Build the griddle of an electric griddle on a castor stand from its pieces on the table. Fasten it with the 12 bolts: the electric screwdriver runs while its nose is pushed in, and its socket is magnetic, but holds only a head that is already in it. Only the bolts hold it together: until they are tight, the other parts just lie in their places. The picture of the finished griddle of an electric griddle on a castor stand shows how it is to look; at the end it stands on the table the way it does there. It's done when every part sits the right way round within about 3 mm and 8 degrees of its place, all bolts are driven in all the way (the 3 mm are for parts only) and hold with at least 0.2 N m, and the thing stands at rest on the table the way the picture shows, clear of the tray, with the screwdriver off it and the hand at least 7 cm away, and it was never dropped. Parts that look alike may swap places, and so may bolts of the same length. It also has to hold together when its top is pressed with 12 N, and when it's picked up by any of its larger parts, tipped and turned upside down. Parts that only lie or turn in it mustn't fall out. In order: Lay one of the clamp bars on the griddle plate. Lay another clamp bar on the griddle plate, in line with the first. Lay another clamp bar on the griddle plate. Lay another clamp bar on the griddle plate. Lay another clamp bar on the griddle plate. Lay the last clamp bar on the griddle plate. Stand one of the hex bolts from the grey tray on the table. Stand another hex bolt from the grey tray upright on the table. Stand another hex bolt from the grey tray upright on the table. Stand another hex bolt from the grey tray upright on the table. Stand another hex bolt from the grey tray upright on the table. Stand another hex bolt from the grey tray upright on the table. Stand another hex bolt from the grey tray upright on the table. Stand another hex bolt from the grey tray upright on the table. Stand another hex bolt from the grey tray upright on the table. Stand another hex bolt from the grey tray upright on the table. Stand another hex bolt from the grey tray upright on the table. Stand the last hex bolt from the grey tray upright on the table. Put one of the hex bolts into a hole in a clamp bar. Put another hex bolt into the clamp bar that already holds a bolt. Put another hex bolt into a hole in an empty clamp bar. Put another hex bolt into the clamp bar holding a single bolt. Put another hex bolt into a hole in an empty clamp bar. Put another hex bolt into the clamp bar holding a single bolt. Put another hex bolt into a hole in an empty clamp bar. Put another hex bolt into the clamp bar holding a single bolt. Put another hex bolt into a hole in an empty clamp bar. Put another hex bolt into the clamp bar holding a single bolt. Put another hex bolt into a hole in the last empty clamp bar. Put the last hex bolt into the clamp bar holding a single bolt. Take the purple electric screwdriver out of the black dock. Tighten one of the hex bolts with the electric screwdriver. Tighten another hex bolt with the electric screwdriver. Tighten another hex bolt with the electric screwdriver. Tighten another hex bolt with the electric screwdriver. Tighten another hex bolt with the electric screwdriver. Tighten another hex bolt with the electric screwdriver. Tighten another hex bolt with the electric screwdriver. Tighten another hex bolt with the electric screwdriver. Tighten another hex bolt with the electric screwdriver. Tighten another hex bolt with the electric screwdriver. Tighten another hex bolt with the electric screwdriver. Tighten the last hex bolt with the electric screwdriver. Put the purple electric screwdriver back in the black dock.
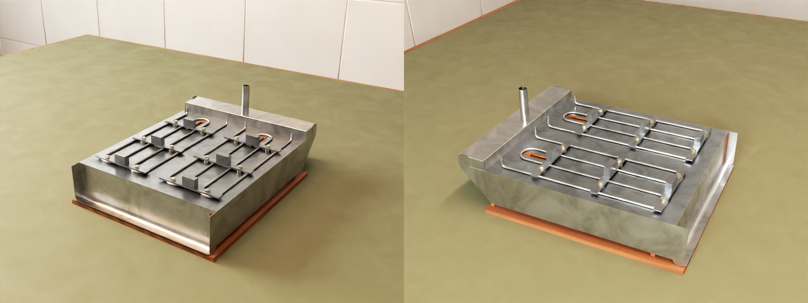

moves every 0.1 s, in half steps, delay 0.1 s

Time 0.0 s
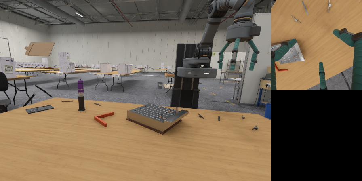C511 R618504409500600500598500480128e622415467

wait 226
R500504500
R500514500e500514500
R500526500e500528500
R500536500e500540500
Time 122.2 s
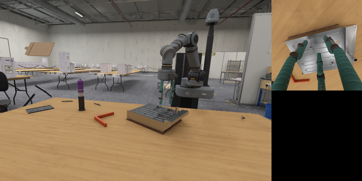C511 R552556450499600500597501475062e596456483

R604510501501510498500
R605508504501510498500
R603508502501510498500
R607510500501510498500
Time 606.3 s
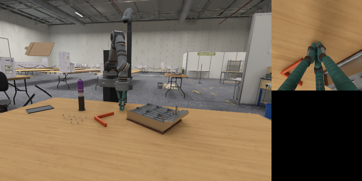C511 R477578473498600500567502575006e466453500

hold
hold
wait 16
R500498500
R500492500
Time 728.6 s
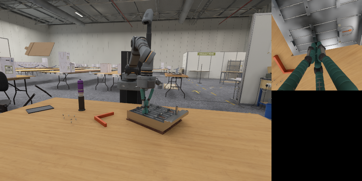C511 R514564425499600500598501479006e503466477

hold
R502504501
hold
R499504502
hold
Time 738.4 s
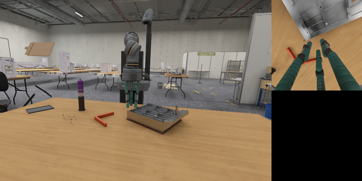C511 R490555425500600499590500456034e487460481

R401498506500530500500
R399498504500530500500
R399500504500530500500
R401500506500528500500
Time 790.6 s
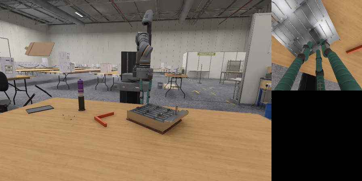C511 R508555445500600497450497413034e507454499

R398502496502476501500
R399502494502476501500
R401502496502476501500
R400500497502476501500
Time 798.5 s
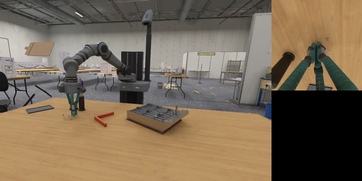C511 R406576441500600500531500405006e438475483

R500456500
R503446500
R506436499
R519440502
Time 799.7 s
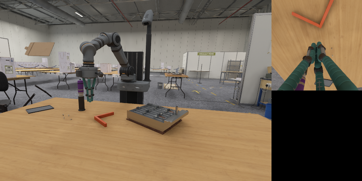C511 R436555444500600499531499405006e464456493

R600500513e569486514
R598500513
R599500512
R600500513
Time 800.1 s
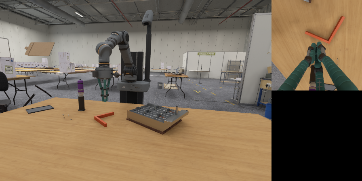C511 R458555447500600499531500405006e479453496

R600500513
R602500511
R602500511
R600498510501498498500
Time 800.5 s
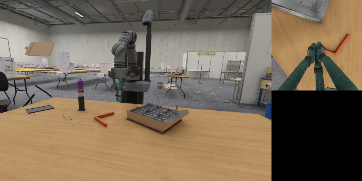C511 R481555449500600500531500405006e492451500

R602500511
R602500511
R602500511
R600500513
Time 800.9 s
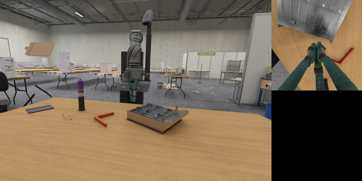C511 R503555452500600500532500405006e504451503

R599500512
R597500510
R594500511
R583500510
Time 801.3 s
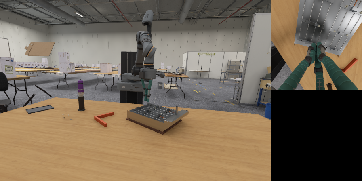C511 R525555454500600500532500405006e515452504

R567500508
R546504505
R527514500
R513520500
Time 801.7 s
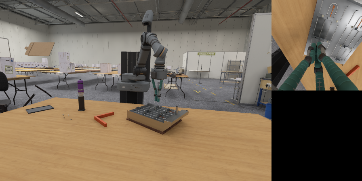C511 R538556456500600500532500405006e522454504

R506522499
R500518500
R499512502
hold
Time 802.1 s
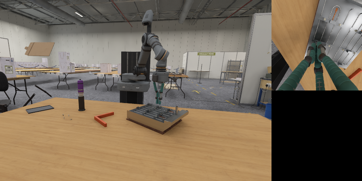C511 R539560456500600500532500405006e522455503

R500502500
hold
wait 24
R503500500
R506500499500502500500
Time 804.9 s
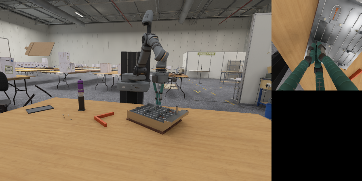C511 R539561456500600500532500405006e523455502

R508500496
R508500496
R506504499501500498500
R503508500
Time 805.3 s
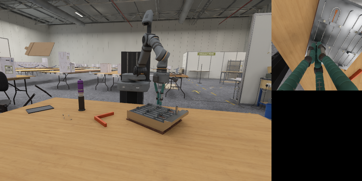C511 R540561455500600500531500405006e523456502

R500510500
R500508500
R500504500
hold
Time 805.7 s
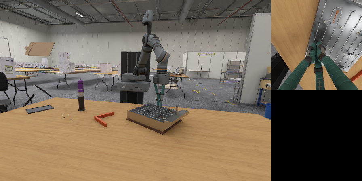C511 R541562455501600501531501405006e523456501

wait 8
R500502500
R500508500
R500512500e503514502
R500512500
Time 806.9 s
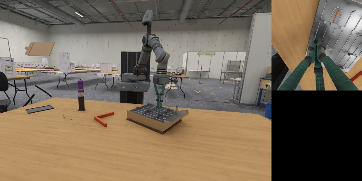C511 R541564455501600501531500405006e524458501

hold
R500500500
hold
hold
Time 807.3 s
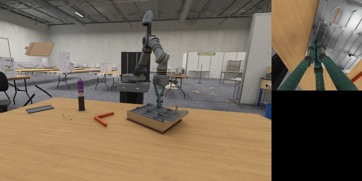C511 R541564455501600501531500405006e524458501

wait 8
R500502500
R500502500500500503500
R500504500
R500504497
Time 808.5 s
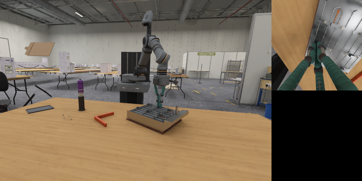C511 R541564455500600501531501405006e524458501

R501504498
hold
hold
R502504501
hold
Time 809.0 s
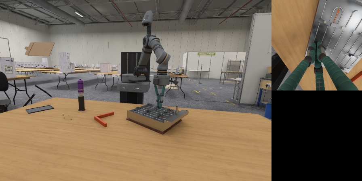C511 R541564455500600501531501405006e524459501

R499504502
hold
R497504500
hold
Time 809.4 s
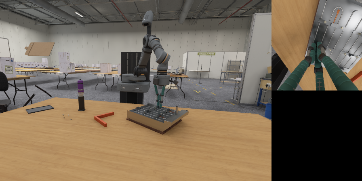C511 R541564455500600501531501405006e524458501

hold
R500504500
hold
R500502500
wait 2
R500500500500500500514
R500500500500500500506
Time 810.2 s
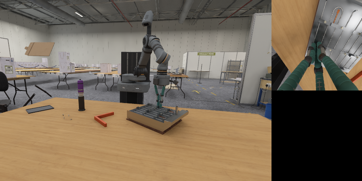C511 R541564455500600501531501405006e524458501

hold
hold
hold
R500496500
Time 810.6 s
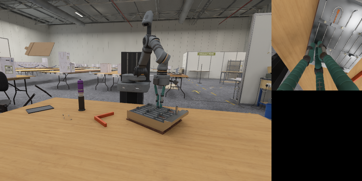C511 R541564455500600501531501405012e524458501

R500490500500500500522
R500482500
R500478500
R500480500
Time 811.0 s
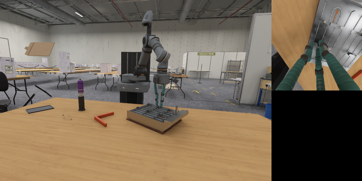C511 R541561455500600501531501405031e524457502

R500486500
hold
hold
hold
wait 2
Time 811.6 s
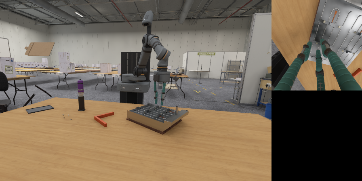C511 R541559455500600501531501405034e523457503

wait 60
R500498500
R500492500
R498484499
R490482500
R477486498
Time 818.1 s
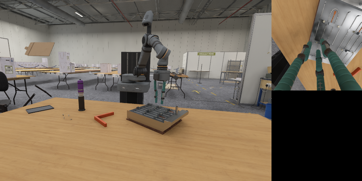C511 R540556455500600501531501405034e522456504

R457492498
R439496494
R419498494
R406500492
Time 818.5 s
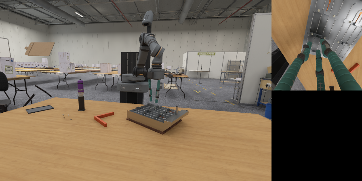C511 R527555454500600501531501405034e515454504

R397502490
R394502491
R394500491
R396500492
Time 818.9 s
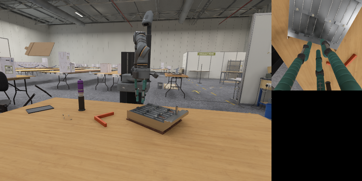C511 R504555452500600501531500405034e503452503

R395500494
R395500494
R396500492
R394500491
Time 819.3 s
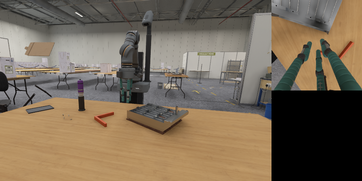C511 R484555451500600501531501405034e493452501

R394500491
R394500491
R394500491
R394502491
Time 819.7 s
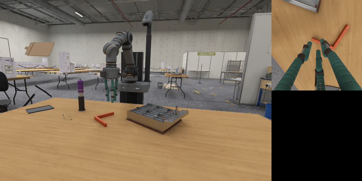C511 R460555449500600501531501405034e480454498

R394500491
R396500489497498500500
R397500490
R397500490
